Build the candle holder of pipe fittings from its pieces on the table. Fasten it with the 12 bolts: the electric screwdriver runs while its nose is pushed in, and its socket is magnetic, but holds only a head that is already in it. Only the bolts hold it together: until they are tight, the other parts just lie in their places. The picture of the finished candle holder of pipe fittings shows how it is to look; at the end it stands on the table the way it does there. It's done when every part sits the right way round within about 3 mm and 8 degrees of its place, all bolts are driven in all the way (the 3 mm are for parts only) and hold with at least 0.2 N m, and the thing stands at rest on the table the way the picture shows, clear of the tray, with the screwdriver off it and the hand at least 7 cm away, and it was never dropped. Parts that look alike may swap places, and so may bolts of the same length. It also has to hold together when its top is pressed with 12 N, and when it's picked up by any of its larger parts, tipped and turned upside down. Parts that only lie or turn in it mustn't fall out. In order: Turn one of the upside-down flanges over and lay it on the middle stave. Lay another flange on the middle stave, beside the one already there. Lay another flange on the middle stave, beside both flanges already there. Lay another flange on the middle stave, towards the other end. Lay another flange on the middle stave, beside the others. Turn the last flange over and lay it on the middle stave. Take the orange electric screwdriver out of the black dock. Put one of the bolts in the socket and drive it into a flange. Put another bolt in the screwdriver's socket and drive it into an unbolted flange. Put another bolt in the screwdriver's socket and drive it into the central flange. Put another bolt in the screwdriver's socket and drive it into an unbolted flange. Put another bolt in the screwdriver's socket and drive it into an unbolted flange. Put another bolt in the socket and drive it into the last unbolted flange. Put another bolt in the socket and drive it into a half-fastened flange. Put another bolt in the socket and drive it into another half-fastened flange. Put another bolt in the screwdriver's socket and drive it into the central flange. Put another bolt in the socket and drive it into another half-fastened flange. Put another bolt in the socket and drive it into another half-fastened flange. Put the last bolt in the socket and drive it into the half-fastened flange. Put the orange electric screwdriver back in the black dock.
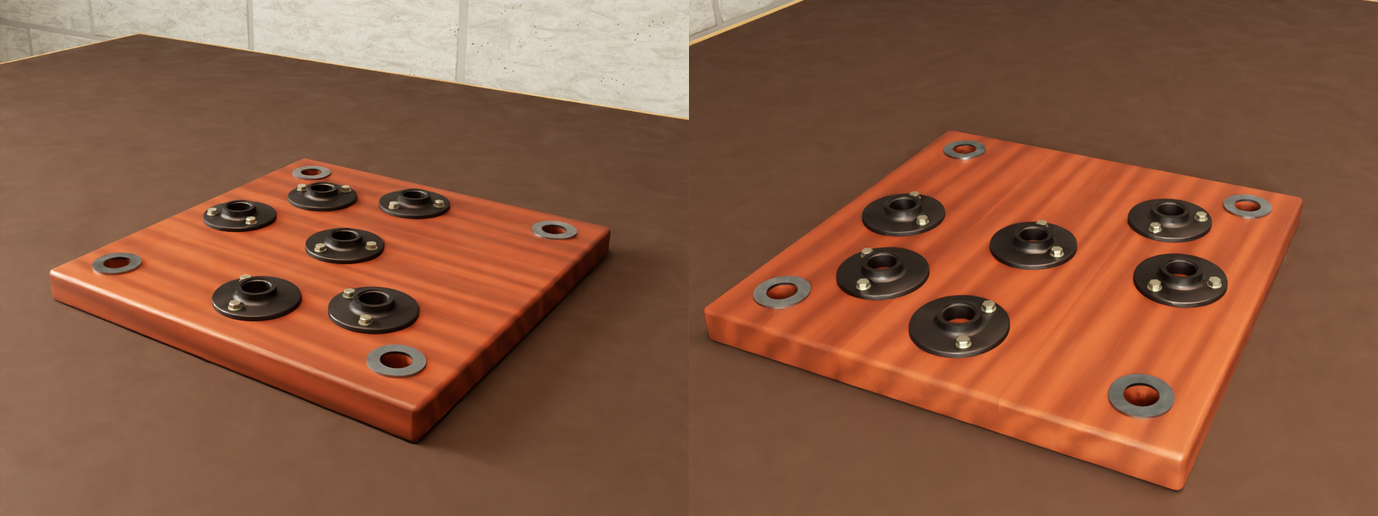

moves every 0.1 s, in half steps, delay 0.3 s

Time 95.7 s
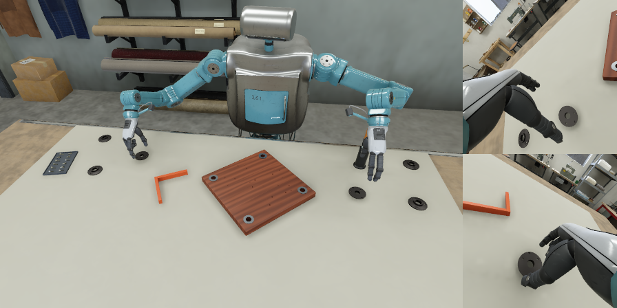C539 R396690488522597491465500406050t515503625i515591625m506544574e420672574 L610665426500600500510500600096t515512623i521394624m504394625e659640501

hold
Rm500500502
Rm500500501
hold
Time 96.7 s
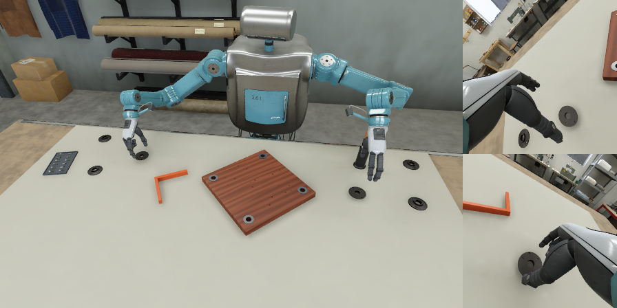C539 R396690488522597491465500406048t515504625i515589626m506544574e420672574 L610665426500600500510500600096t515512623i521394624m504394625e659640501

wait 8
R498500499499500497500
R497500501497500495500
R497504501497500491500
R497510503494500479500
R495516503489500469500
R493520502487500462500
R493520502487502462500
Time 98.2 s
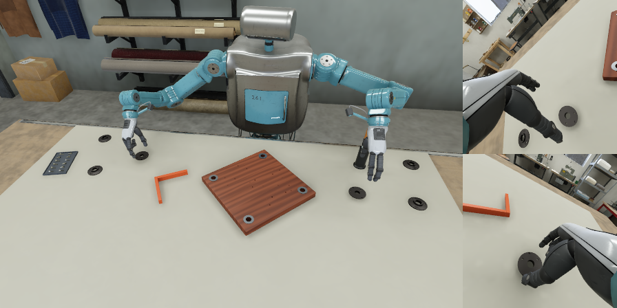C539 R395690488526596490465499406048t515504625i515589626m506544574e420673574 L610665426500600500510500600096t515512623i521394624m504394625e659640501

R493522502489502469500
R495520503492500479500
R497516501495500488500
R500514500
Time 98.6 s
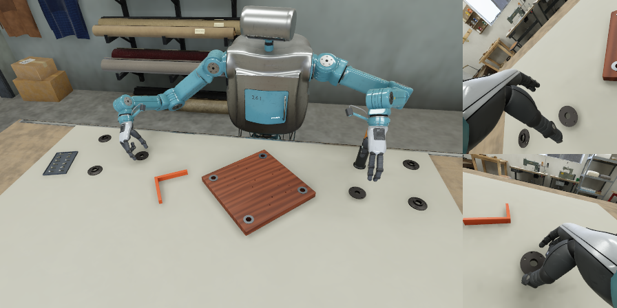C539 R395693488549585481464500407048t515504625i515589626m506544574e422676572 L610665426500600500510500600096t515512623i521394624m504394625e659640501

R500510500
Rt500503500i500496500
Rt500508500i500491500
Rt499510500i500490500
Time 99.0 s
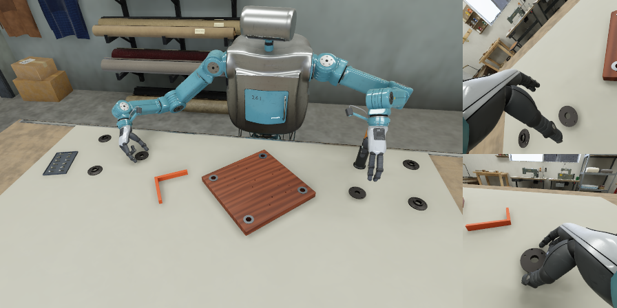C539 R395697488558578477464499407048t515504625i515589626m506544574e423677570 L610665426500600500510500600096t515512623i521394624m504394625e659640501

Rt499510500i500496500
Rt499503500i500501500
Rt499501500i500496500m500500499
R500500500499500502500t499505499i501491499m500500497
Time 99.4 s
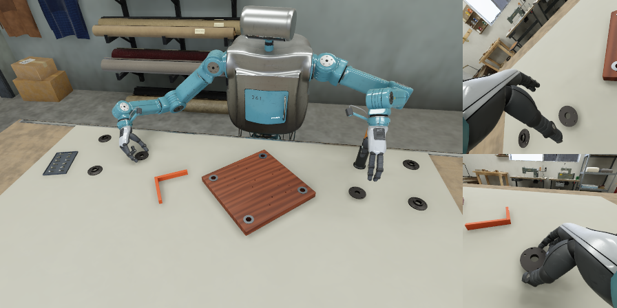C539 R395697489558579477464500407040t517508625i515582626m506544574e423677570 L610665426500600500510500600096t515512623i521394624m504394625e659640501

R500498500501500504500t499510499i501486498
R502492501505500512500i501488499m500500497
R503482499509500524500t500513499i501488499m500500497
R503476499512500535500m500500497
R503476499515500545500t501513499m500500497
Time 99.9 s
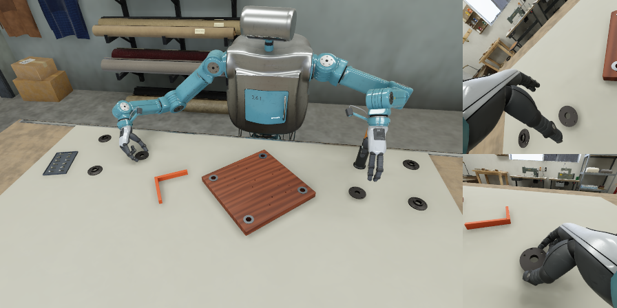C539 R395697489556579478464499407037t516509624i516580625m506544572e423677570 L610665426500600500510500600096t515512623i521394624m504394625e659640501

R502482501518500550500m500500497
R500484500517500552500i500487498m500500497
R500486500517498552500m500500497
R498492499517498552500m500500497
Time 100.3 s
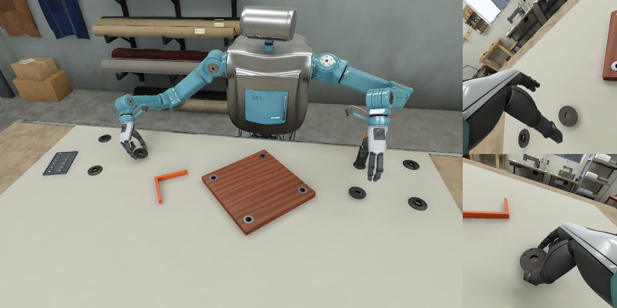C539 R394694489535593486464499407037t515510624i516580625m506544569e421674574 L610665426500600500510500600096t515512623i521394624m504394625e659640501

R497496501517500552500
R497498501517500552500i502488499m500501498
R497502501519500552500
R496504501519500552500
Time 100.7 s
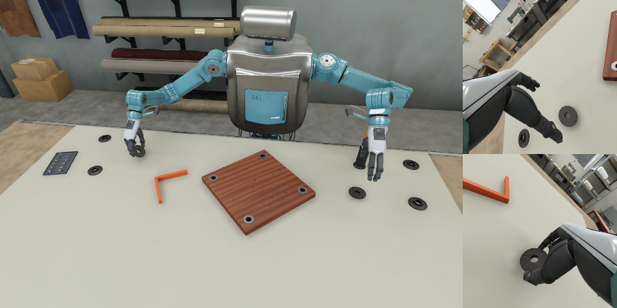C539 R393691489497600500465499406037t516510624i514579625m506544565e418669577 L610665426500600500510500600096t515512623i521394624m504394625e659640501

R496502501517500552500
R496502501518500550500
R496504501517500547500
R498508499513500538500
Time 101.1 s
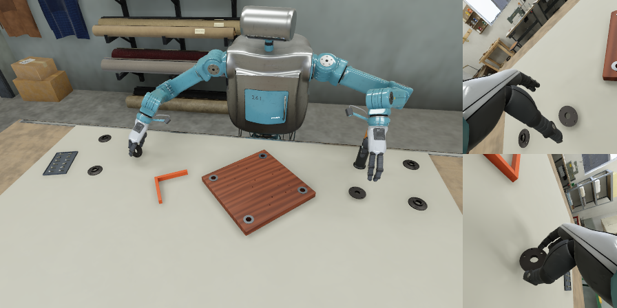C539 R390692490460591514465499406037t516510624i515580625m506545563e415664576 L610665426500600500510500600096t515512623i521394624m504394625e659640501

R504508499511500526500t501512499
R514508496506500514500
R521510494
R523512493
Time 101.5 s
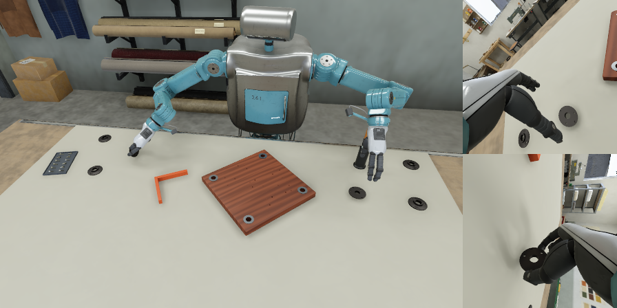C539 R388692491433570524465499406037t516510624i515580625m506545563e413662572 L610665426500600500510500600096t515512623i521394624m504394625e659640501

R523514493t503513499
R521518492
R519516493500500500500
R516516495t501512499
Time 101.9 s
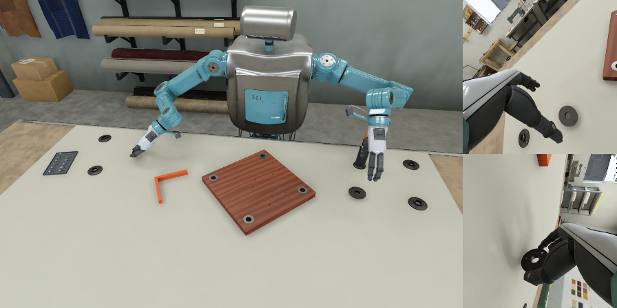C539 R392693489428564526465499406037t515510624i515580625m506545563e414666569 L610665426500600500510500600096t515512623i521394624m504394625e659640501

R514514496t500512499
R508510496t497499501i499506501m500499505
Rt497493501i499512501m500499511
Rt498486501i499520501
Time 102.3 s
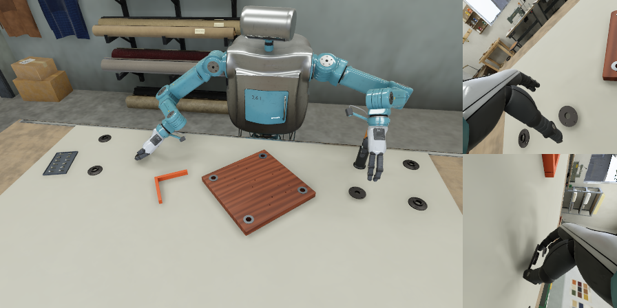C539 R396696488428564526465499406027t518517624i516572625m506545563e417669567 L610665426500600500510500600096t515512623i521394624m504394625e659640501

R500502500t500485500i500521499
Rt500490500i500511500
Ri500502500
R500500500
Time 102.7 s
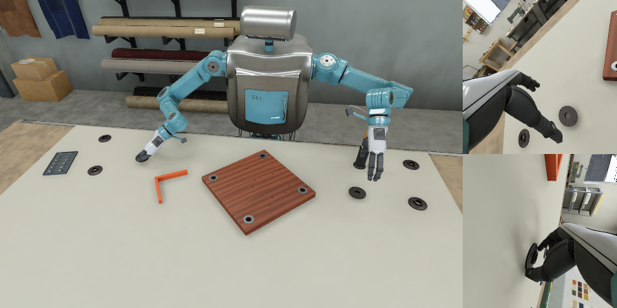C539 R397698487428565526465499406033t515514625i515580626m506543572e417670566 L610665426500600500510500600096t515512623i521394624m504394625e659640501

hold
R497496501497500495500i500499500
R495488503496500486500
R492478504492500472500
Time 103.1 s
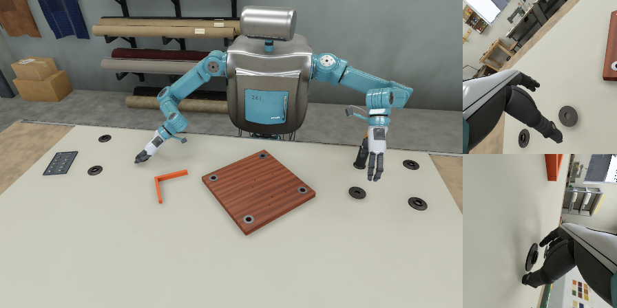C539 R397698487428565526465499406048t515504625i515591626m506544574e417670566 L610665426500600500510500600096t515512623i521394624m504394625e659640501

R491470503485500460500
R491466503482500450500
R491466503480500443500
R489470503478500443500
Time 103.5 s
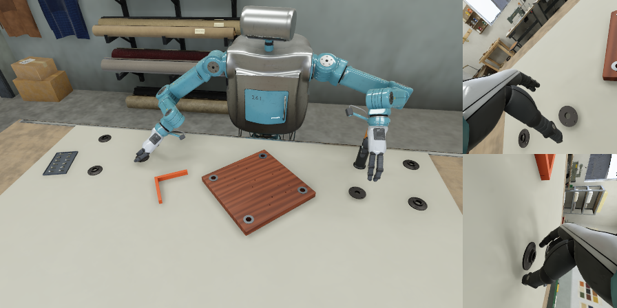C539 R397696488436573523465499406048t515504625i515590626m506544574e416668568 L610665426500600500510500600096t515512623i521394624m504394625e659640501

R489474503479500445500
R491478503482500450500
R492484504485500460500
R495490503491500474500
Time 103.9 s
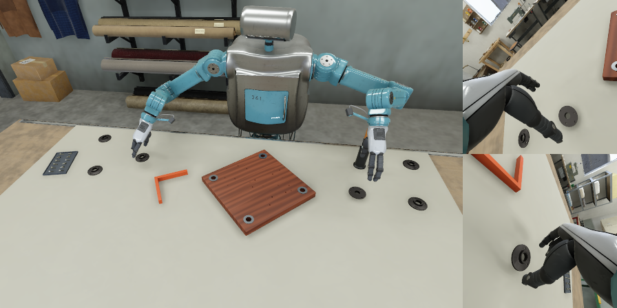C539 R396689488469594510465499406048t515504625i515590626m506544574e415666574 L610665426500600500510500600096t515512623i521394624m504394625e659640501

R498496499496500486500
hold
hold
hold
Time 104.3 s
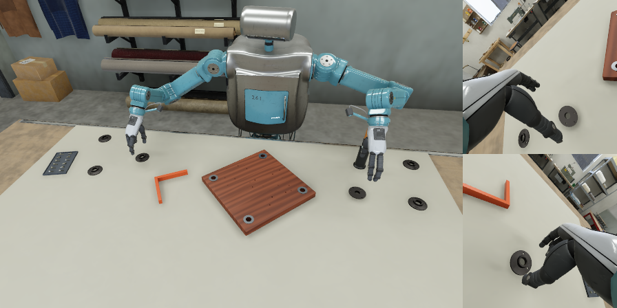C539 R395686488498600499465498406048t515504625i515590626m506544574e417669575 L610665426500600500510500600096t515512623i521394624m504394625e659640501

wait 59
Ri500501500
Rt500496500i500505500
Rt500490500i500510500
Rt500486499i500514499
Rt500488498i500511498
